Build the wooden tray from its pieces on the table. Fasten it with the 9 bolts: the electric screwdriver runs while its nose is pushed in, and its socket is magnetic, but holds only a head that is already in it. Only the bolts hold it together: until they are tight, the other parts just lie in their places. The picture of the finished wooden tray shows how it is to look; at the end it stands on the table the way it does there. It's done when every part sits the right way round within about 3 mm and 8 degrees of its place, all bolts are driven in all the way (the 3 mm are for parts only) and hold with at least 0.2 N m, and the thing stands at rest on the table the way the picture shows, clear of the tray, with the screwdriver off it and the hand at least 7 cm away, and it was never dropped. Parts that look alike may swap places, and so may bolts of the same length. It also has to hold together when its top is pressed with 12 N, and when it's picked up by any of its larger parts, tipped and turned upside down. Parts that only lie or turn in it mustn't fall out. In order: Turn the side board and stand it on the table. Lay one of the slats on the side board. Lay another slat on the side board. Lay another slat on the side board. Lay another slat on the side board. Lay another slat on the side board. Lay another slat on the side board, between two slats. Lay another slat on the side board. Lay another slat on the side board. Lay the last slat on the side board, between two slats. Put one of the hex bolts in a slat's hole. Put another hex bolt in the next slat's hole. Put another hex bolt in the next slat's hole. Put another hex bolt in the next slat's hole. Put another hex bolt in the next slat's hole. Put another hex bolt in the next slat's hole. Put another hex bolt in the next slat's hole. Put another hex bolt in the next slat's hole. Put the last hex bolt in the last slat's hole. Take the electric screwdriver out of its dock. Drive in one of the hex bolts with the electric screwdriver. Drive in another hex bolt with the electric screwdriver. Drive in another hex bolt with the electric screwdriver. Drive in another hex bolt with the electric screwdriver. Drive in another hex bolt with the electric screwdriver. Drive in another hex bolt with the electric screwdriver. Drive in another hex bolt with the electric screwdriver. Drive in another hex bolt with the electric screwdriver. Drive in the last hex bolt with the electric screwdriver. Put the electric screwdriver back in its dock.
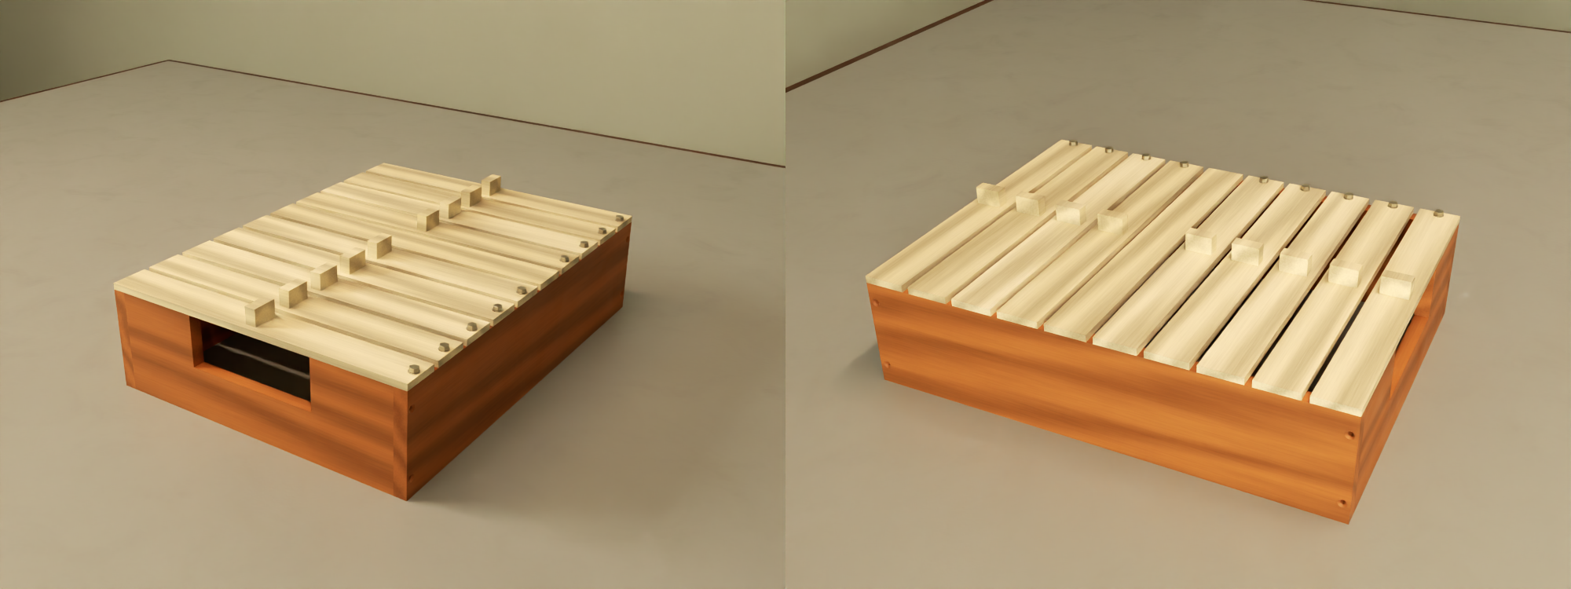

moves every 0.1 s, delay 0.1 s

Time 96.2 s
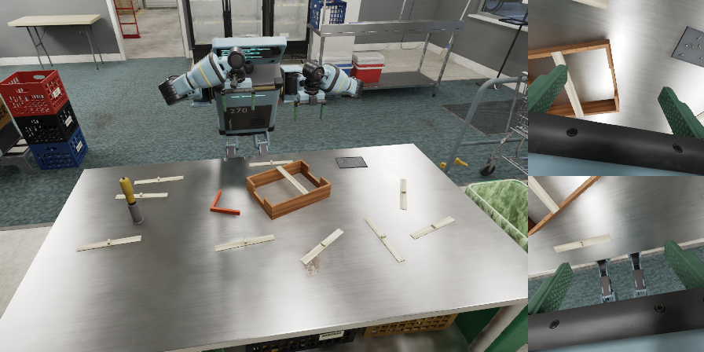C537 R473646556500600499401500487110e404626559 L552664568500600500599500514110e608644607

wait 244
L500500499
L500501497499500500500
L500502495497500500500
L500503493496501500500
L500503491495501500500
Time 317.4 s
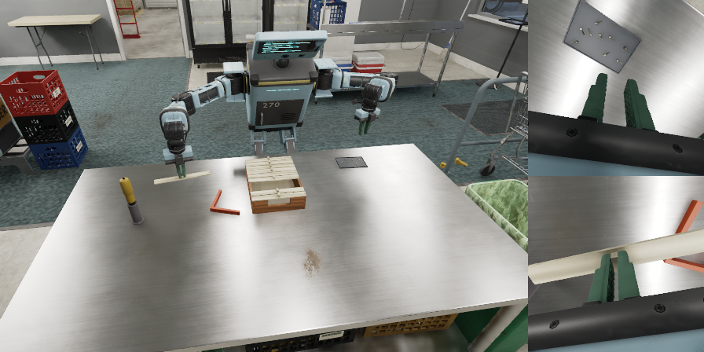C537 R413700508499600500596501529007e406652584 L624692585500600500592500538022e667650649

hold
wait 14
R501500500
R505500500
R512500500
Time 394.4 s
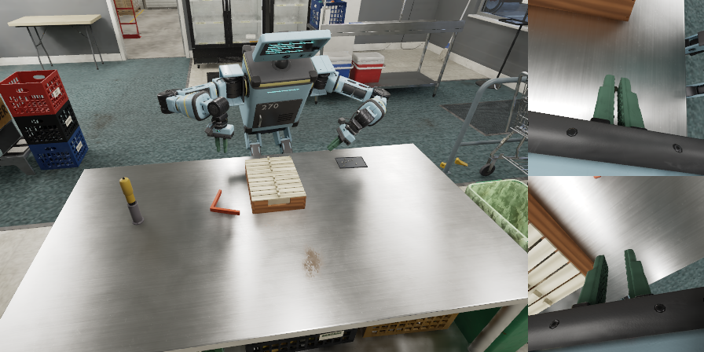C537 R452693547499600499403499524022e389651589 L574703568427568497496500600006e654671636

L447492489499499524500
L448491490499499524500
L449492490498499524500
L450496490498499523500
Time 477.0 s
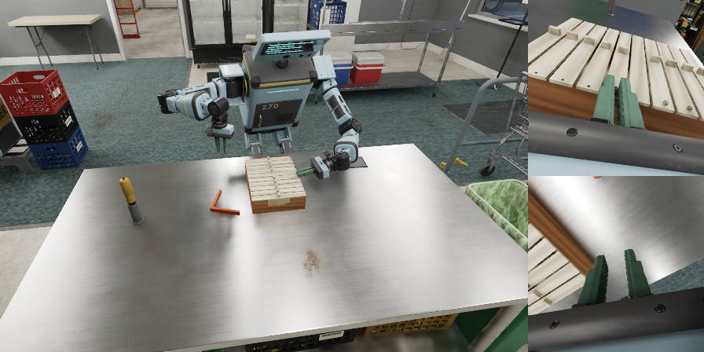C537 R452693547499600499403499524022e389651589 L538713529404518478478500597006e616700613

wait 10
L500500500500500500514
L500500500500500500508
hold
hold
L501500500
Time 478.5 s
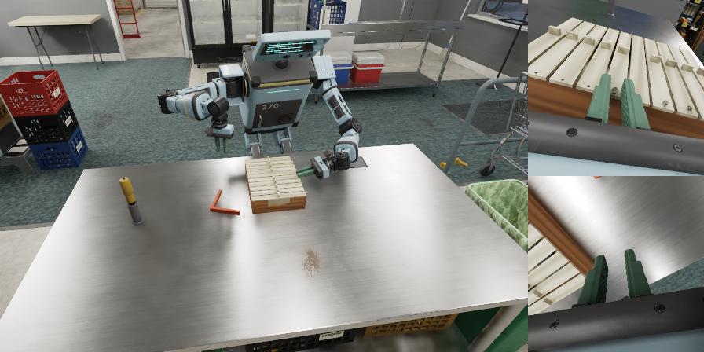C537 R452693547499600499403499524022e389651589 L538713528404518478478500597014e616700613

L504496501
L508491502500500500504
L513482502
L518475504502499500500
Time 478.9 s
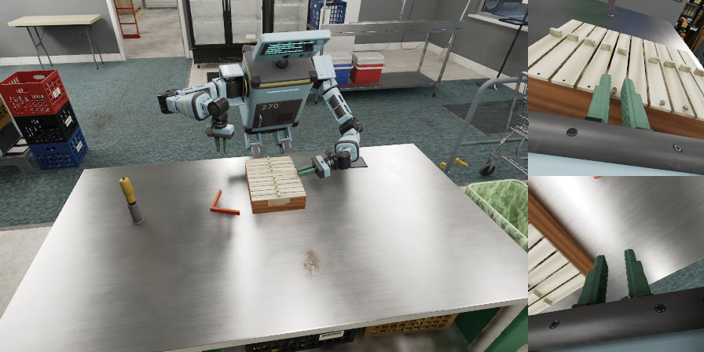C537 R452693547499600499403499524022e389651589 L540710529404518478478500597018e619699614

L524474509512497498500
L527479514524495496500
L526488516532492495500
L522498516535490495505
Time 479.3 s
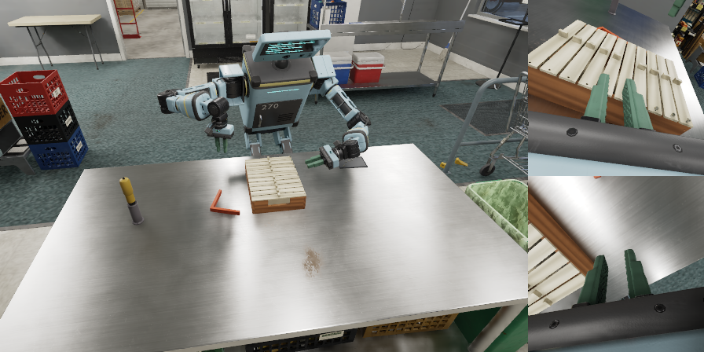C537 R452693547499600499403499524022e389651589 L551700533406527478471477593018e633689618

L520502516536487495500
L519504516536486494497
L520504516535484494500
L520504516534482494500
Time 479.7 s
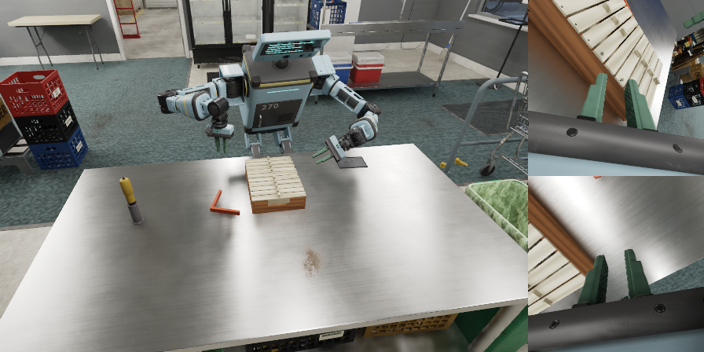C537 R452693547499600499403499524022e389651589 L560701541414547480451437561020e643677621

L520505517533480494500
L520505517532479493500
L521504516531477493500
L521504516530475492500
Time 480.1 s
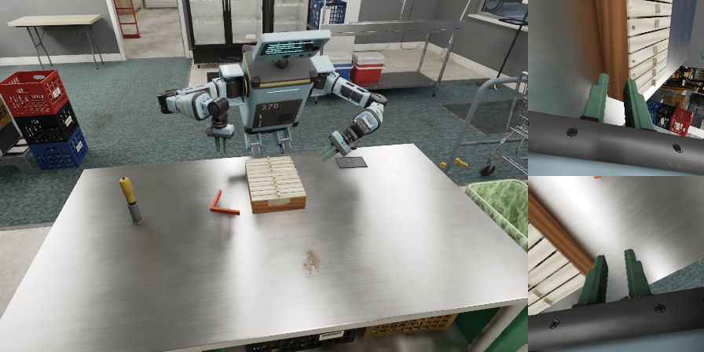C537 R452693547499600499403499524022e389651589 L569703548426565482433426507020e649667625

L521505516528474492504
L521504516527473492500
L521504516526472492497
L521503516524470491500
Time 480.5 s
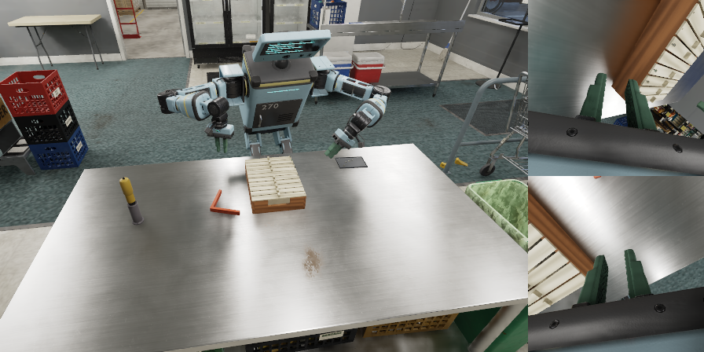C537 R452693547499600499403499524022e389651589 L578705555441580486435443451022e652658629

L521503517522469491500
L521503517520468490500
L522503516519467490500
L522502515517466490500
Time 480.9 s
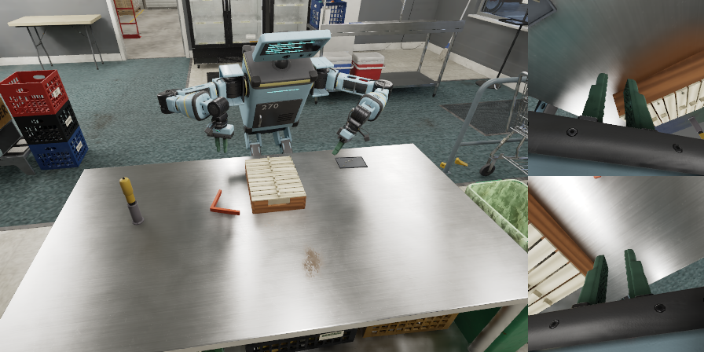C537 R452693547499600499403499524022e389651589 L588706563460591490463473411021e654652632

L522503515515466489500
L521505516514466489500
L521508516512465489500e502491503
Re500502500 L521512516510464488500
